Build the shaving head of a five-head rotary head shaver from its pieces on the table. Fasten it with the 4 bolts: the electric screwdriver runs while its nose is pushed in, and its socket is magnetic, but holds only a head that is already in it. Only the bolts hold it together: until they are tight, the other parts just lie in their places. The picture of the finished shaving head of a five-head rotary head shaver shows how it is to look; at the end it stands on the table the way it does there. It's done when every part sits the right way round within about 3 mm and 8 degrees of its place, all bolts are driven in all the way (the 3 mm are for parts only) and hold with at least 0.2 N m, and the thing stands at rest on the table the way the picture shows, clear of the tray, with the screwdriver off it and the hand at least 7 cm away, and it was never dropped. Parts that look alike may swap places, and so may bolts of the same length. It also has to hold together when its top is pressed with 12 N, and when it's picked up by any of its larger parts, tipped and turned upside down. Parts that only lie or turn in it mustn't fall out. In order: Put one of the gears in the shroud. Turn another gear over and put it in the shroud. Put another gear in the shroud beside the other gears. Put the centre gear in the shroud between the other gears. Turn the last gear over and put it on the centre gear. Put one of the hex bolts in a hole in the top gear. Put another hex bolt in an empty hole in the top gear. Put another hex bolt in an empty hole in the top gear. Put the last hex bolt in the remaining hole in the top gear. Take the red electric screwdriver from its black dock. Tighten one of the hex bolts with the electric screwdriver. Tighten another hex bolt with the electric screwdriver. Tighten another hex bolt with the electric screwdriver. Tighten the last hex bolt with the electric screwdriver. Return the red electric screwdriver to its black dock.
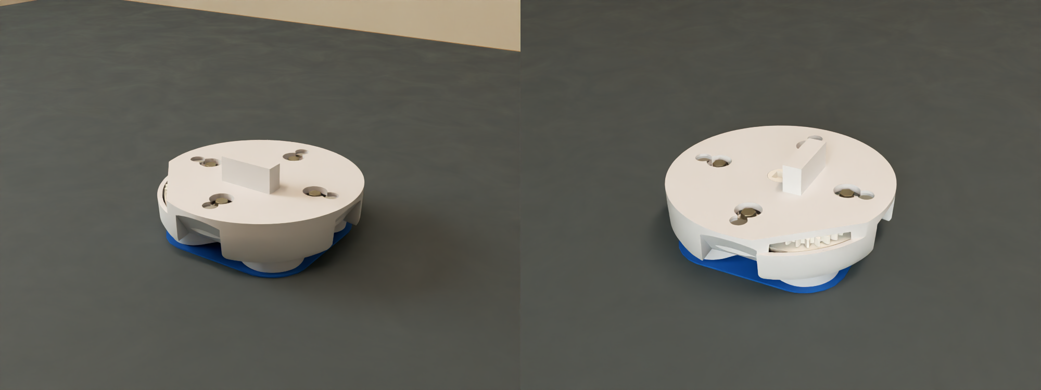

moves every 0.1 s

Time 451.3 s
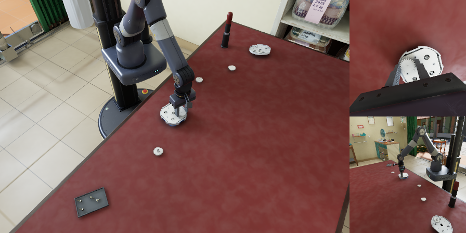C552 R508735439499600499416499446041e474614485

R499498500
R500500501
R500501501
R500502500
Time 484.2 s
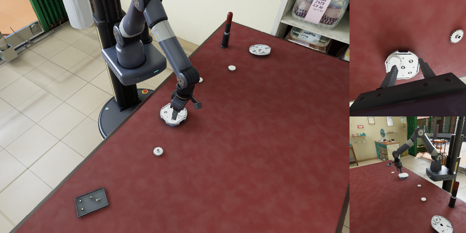C552 R502725428481598505451495413058e474616482

R480503466505486518500
R480504465505486518500
R481504465505486518500
R481504464505485519500
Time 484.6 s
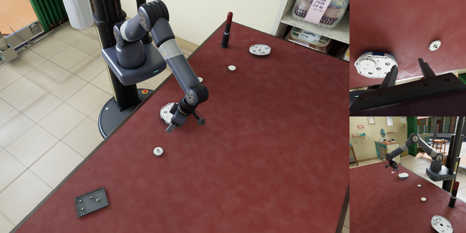C552 R494727412454588506473493404058e480629471

R481504464505486518500
R480504465505486518500
R480504466505486518500
R484502471504488515500
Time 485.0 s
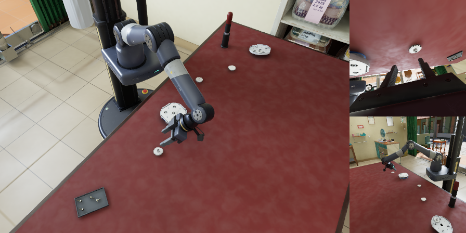C552 R486729397431573501495497400058e484646461

R487501475503490512500
R490501483502493509500
R494501490501495506500
R497500496
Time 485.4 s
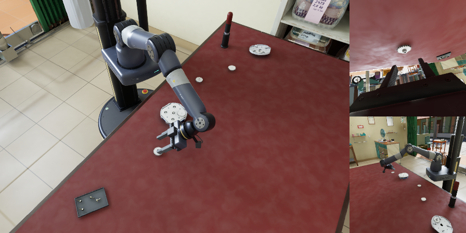C552 R482729391423564497504500400058e486655457

hold
hold
hold
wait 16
R499501500500500500495
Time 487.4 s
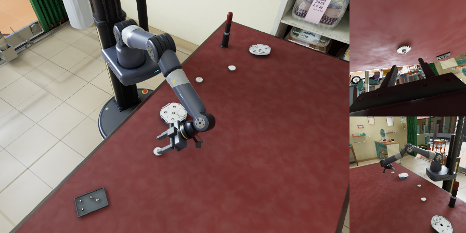C552 R482729391423564496504500400058e486655457

R497507501
R495514501
R495519501
R496519500
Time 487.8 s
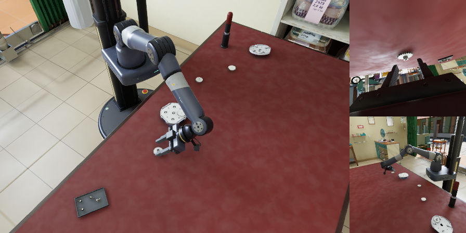C552 R481736391423564496504500400053e486658456

R497515500
R498509501
R499505501
R500503500
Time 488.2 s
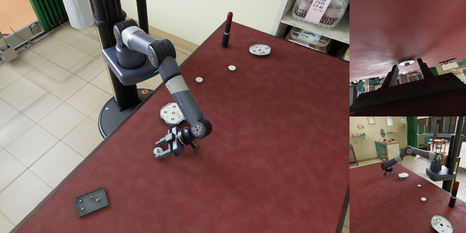C552 R480740391423564496504500400053e486661456

hold
hold
R499499501500500500460
R499499501500500500460
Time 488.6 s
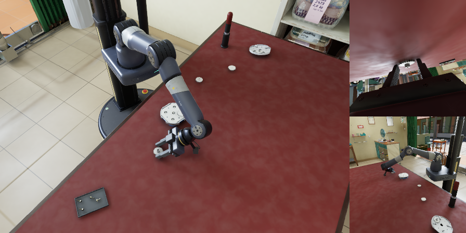C552 R480741391423564497504500400044e486661455

R499499500500500499460
R499499500500500499490
R499499500500500500490
R500499501500500500490
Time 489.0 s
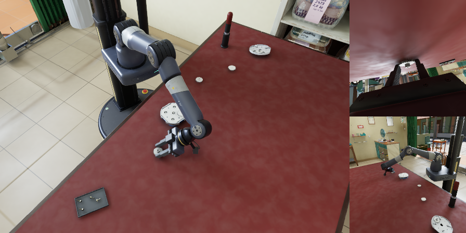C552 R480741390424564497504500400041e486661455

hold
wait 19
R499498500
R499495500
R499490500
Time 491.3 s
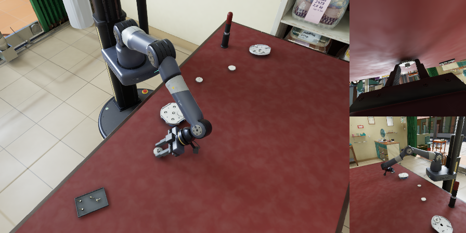C552 R480740390424565497504500400041e486660456

R499484501
R499479501500500499500
R499476502500500497500
R499478503500500493500
